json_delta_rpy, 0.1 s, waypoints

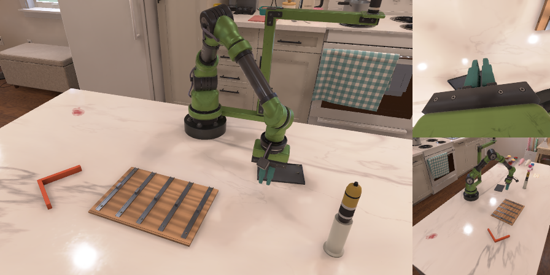R 293 289 51, -7 -7 -100, 7 -100 6, 11. Camera 988 351 632, -79 -28 -54, -33 95 -1

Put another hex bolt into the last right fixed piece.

{"arm": {"position": {"x": -17.2, "y": 14.9, "z": 0.4}, "rotation": {"roll": 0.8, "pitch": 0.3, "yaw": 10.5}}}
